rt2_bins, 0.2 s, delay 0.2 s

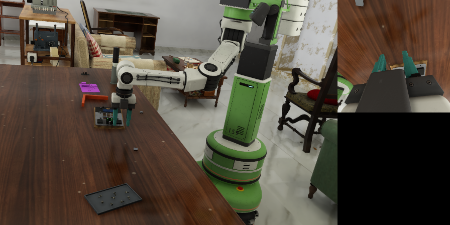R 881 -193 64, 0 0 -100, 72 -69 0, 44. Base. Camera 1862 640 629, -79 -49 -36, -56 82 13

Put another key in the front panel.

0 143 159 125 128 128 128 136 128 128 128
